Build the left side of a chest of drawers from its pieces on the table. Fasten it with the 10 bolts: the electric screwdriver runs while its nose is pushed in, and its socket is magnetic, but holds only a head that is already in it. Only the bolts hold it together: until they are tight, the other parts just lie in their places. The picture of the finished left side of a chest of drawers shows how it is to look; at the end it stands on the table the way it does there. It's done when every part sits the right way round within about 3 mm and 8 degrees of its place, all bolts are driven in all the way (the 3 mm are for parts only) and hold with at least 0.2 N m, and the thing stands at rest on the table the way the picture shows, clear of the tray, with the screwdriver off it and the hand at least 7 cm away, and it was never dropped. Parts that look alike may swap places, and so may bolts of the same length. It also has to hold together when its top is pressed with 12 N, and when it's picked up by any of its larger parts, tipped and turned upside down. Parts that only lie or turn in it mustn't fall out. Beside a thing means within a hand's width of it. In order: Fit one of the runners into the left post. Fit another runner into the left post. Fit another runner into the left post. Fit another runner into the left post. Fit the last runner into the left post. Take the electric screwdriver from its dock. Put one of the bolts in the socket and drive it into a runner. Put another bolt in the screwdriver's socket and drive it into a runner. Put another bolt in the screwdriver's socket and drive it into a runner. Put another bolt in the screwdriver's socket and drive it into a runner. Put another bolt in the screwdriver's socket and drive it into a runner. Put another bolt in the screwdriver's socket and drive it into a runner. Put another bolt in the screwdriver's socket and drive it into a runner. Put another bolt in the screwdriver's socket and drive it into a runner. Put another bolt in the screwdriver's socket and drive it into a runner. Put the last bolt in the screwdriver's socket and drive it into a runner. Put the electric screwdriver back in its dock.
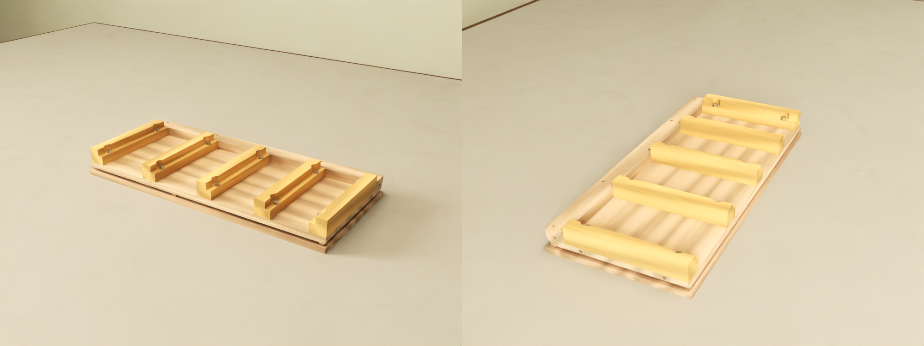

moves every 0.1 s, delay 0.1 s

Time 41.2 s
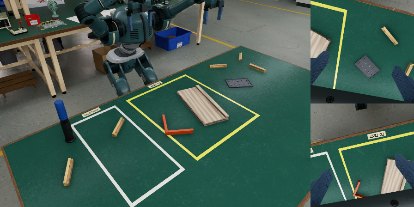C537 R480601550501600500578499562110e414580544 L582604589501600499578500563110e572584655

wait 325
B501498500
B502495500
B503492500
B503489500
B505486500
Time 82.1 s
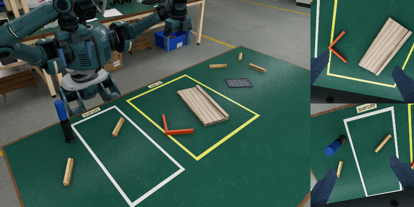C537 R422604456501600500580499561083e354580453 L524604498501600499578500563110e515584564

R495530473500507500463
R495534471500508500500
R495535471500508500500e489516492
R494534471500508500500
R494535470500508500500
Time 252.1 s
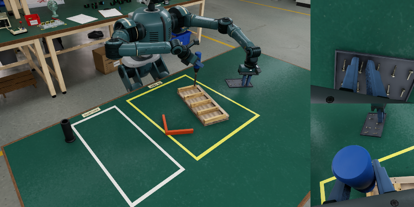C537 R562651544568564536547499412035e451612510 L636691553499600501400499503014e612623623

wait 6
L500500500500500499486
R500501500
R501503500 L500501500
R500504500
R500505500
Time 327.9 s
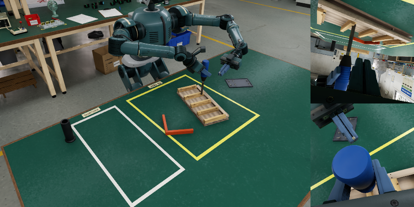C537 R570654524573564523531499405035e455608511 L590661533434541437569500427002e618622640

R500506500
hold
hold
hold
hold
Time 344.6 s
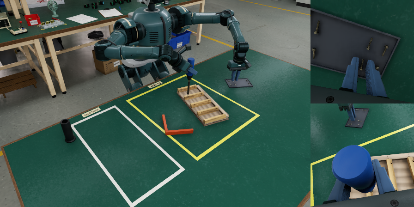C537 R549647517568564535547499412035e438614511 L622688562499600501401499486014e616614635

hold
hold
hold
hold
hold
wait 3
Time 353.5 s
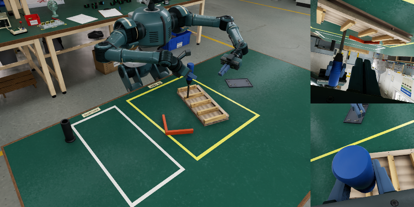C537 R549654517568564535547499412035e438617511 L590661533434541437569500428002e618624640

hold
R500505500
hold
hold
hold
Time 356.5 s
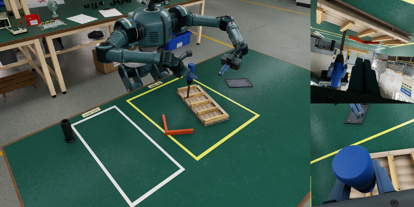C537 R550653515567563539547505412035e440617511 L590661533434541437569501428002e618624640

R504500489509500503500
R504500489508500503500
R505501489508501503500
R505501489509501503500
R505502489509500503500
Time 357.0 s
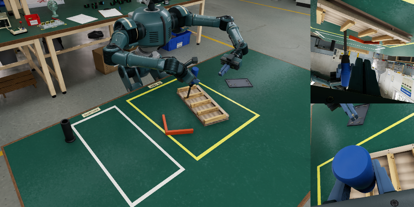C537 R552654509562560550546524414035e448619510 L590661533434541437569500428002e618624640

R504502490509500503500
R503501492507501502500
R502498496 L500500500
R501495500501500500500
R500493500
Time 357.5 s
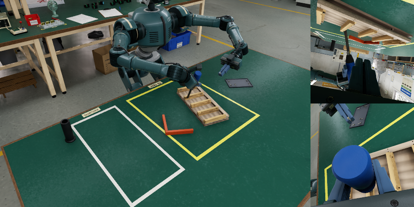C537 R553654505560556557545536418035e455621509 L590661532434541437569501428002e618624640

R500490501
R502484501500499499500
R506477504499498497500
R513471509498496495500
R519466515497494492500e515487502
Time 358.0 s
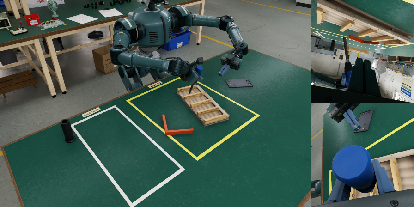C537 R556644507560554559549533419035e458618510 L590661532434541437569501428002e618624640

R524463520497493489500
R526463523497492488500
R527465523496492487500
R527469523496492487500
R527473523496493487500
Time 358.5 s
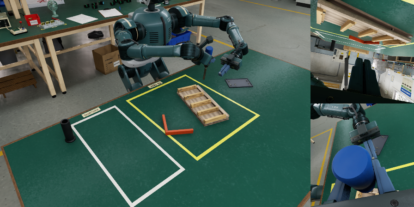C537 R571625519562545564566514426035e470613512 L590661533434541437569501428002e618625640

R526478522496494487500
R523486519497495489500
R519495515498496492500
R513502510499497495500
R507506507499499497500
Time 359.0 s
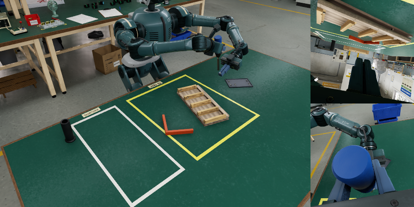C537 R583619528563537568574498433035e479614515 L590661532434541437569501428002e618625640

R503506503
R501505501
R501505501
R501505501
R500504501
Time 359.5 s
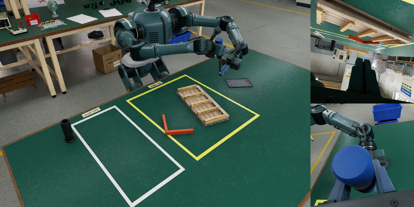C537 R584622529564537568574496432035e480616514 L590661532434541437569501428002e618625640

R500502500
R500501500
R500500500500499500500
hold
hold
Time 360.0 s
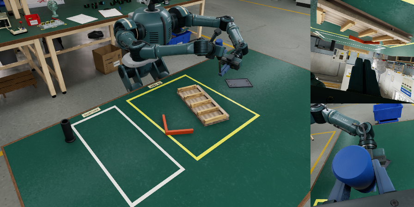C537 R584623529563537568574496433035e480617515 L590661532434541437569501428002e618625640

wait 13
R500500500
hold
R501501499
R501501498
hold
R500500498
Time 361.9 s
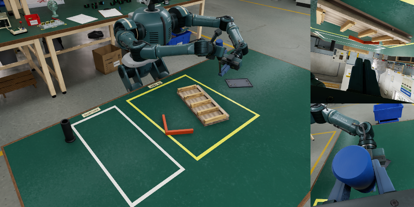C537 R584624529563537568574497433035e481617515 L591661532434541437569501428002e618625640

Re498496499
R500500500
R499501501
R500503502
R501503502 L500498500
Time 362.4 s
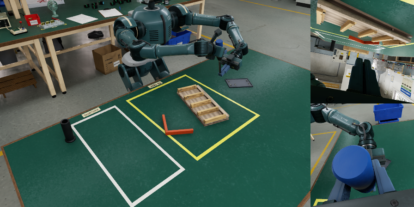C537 R584624529563537568574497433035e480616514 L590661533434541437569501428002e618623640

R501504503
R501506502
R501506502
R501505501
R501504502
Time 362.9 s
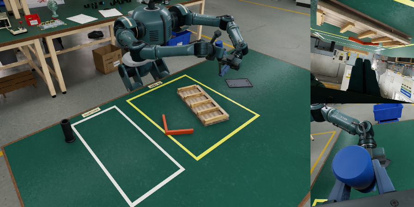C537 R584625530563537568574496433035e480617514 L591662533434542437569501428001e618623640

hold
hold
R501503501
R501501501
R500498500
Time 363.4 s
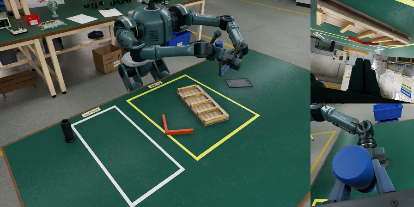C537 R585626530563537568574496433035e480617514 L591662533434542437569501428002e618623640

R500498500
hold
hold
hold
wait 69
L499499500499500500514
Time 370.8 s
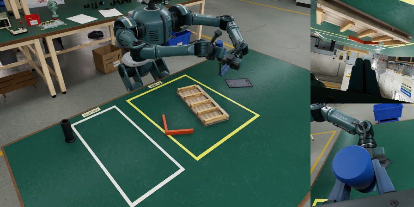C537 R585625530563537568574497433035e480617514 L591661532434541437569501428002e618623640

L499499500499500500512
L500499500500500501500
hold
hold
R500499501 L501499502
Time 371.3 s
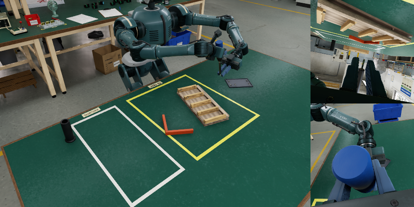C537 R585626530563537568574496433035e480617514 L590661532434540437569501428014e618623640

L504499504
R499499496499503501500 L508497508500500499500
R497501491498506503500 L513496511499501497500
R494504482496511507500 L515497513497505491500
R491508472494517510500 L516498513495509483500
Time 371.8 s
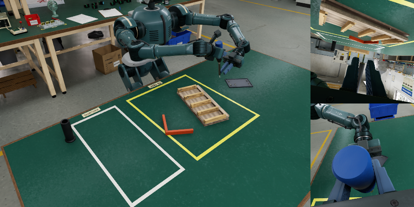C537 R584627526567543561568498426035e476615513 L596659537434543438566495425014e619622643

R488514464493522512500 L516502512493514474500
R487521460493524513500 L515506511491520468500
R489525465494521510500 L515509509491525465500
R491526475496516507500 L517511509491527464500
R495523487498509504500 L517512509493530466500
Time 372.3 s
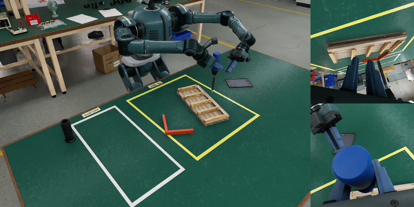C537 R578637508573561529537500407035e466609511 L604661542445567451524457413014e619617643

R498520495499504502500 L517512510495532467500
R500516499 L517514510497534469500
R499509500 L517515509498536471500
R499504500 L518516509500538473500e495492484
L517516510503539475500
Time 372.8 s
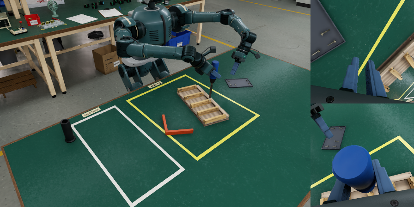C537 R577646506573564524532499405035e464611511 L613669547470592476435462434014e616612635

L517517510505540477500
L517519510507540480500
L515521509507535484500
L511521506506527488500
L507522504505517492500
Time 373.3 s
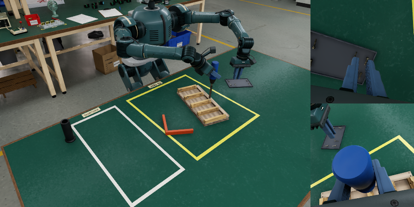C537 R577646506573564524532499405035e464611511 L621680552496600499400496491014e613612627

L504521502503509496500
L501516501
L500510500
L500505500
hold
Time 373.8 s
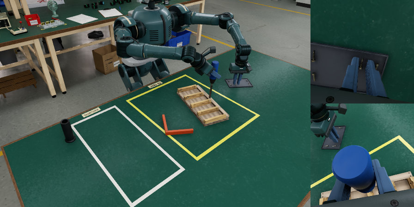C537 R577646506573564524532499405035e464611511 L622688552500600502400500499014e613616625

hold
L500499500
hold
hold
hold
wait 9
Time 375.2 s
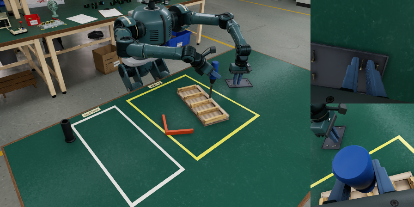C537 R577646506573564524532499405035e464611511 L622688552500600502400500499014e613616625

hold
hold
hold
hold
hold
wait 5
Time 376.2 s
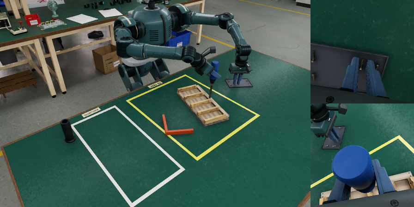C537 R577646506573564524532499405035e464611511 L622688552500600502400500499014e613616625

hold
hold
hold
hold
hold
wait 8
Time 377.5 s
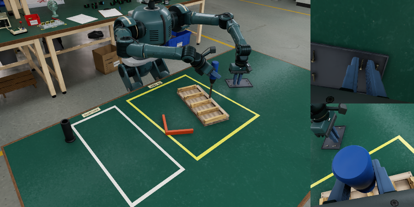C537 R577646506573564524532499405035e464611511 L622688552500600502400500499014e613616625

hold
hold
hold
hold
hold
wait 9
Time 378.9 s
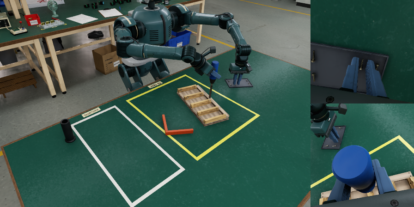C537 R577646506573564524532499405035e464611511 L622688552500600502400500499014e613616625

hold
R500502500 L499502500
R499505500 L499504500
R499504500 L499505500
R500502500 L500505500
R500501500 L500504500
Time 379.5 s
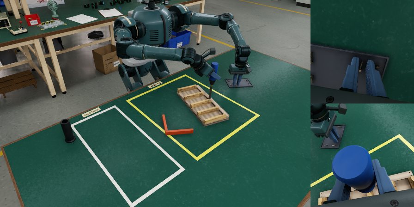C537 R577648506573564524532499405035e464611511 L622690552500600502400500499014e612617625

R499501500 L500504500
R499502500
R499503500 L500501500
R499504500 L500501500
R499506500
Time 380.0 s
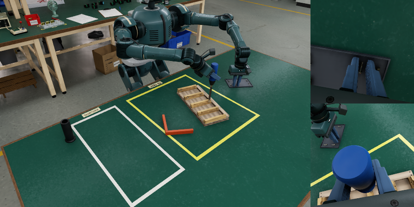C537 R577649506574563524532499405035e464612511 L622691552500600502400500499014e612617624

R499507500
hold
R500506500
hold
hold
